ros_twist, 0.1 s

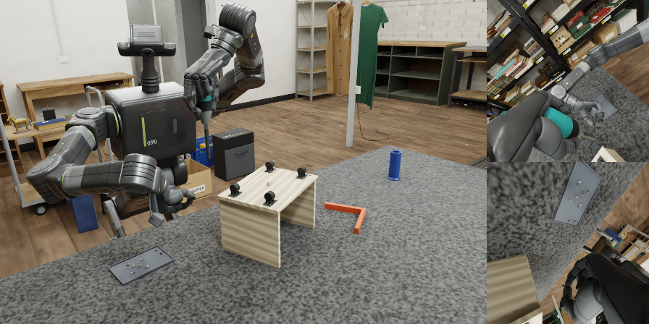R 523 -109 162, -8 95 -31, -67 -28 -69, 0, tips 18 39 106, 20 52 108, 7 44 66, -10 42 59, -21 41 53. L 537 -61 406, -1 0 -100, -4 100 0, 29, tips 14 -21 124, 23 -64 126, 6 -65 125, -10 -43 56, -22 -42 51. Base. Camera 1336 -492 600, -77 53 -35, 57 82 -4

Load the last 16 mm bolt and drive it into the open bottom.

right_twist: {linear: {x: -0.001, y: 0.021, z: 0.065}, angular: {x: 0.12, y: 1.10, z: -0.67}}
right_gripper: {position: 0.000}
right_thumb: {thumb_x: 0.000, thumb_y: 0.000, thumb_z: 0.000}
right_index: {index_x: 0.000, index_y: 0.000, index_z: 0.000}
right_middle: {middle_x: 0.000, middle_y: 0.000, middle_z: 0.000}
right_ring: {ring_x: 0.000, ring_y: 0.000, ring_z: 0.000}
right_little: {little_x: 0.000, little_y: 0.000, little_z: 0.000}
left_twist: {linear: {x: -0.016, y: -0.102, z: -0.002}, angular: {x: -0.01, y: 0.00, z: -0.36}}
left_gripper: {position: 0.014}
left_thumb: {thumb_x: 0.002, thumb_y: 0.000, thumb_z: -0.010}
left_index: {index_x: 0.000, index_y: 0.000, index_z: 0.000}
left_middle: {middle_x: 0.000, middle_y: 0.000, middle_z: 0.000}
left_ring: {ring_x: 0.000, ring_y: 0.000, ring_z: 0.000}
left_little: {little_x: 0.000, little_y: 0.000, little_z: 0.000}
cmd_vel: {linear: {x: 0.000, y: 0.000}, angular: {z: 0.00}}
